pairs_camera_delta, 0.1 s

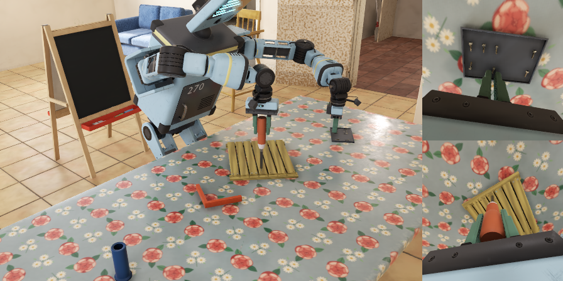R 185 -36 1513, 4 90 44, -96 -8 26, 34. L 565 -52 1898, 2 90 43, -30 42 -86, 7. Base. Camera 810, -4 -90 -43

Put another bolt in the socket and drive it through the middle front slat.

R: position x=+0 y=-1 z=+0 grip=-34 | L: position x=+0 y=+0 z=+0 grip=+1
